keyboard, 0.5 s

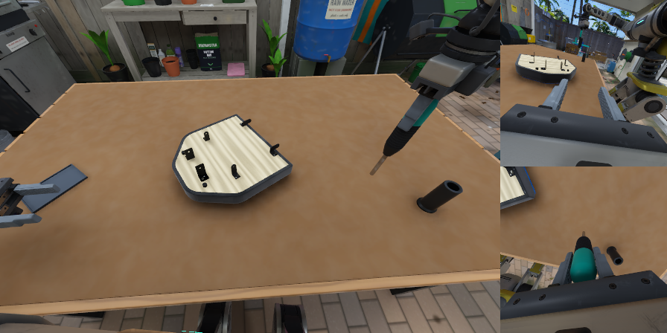R 328 239 323, 0 100 0, 84 0 55, 36. L -422 347 195, 99 0 10, 10 -1 -99, 58. Base. Head 4 50. Camera 487, 0 77 64, 100 0 0

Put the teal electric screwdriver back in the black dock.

R> d101 r36 s37 q37 x10
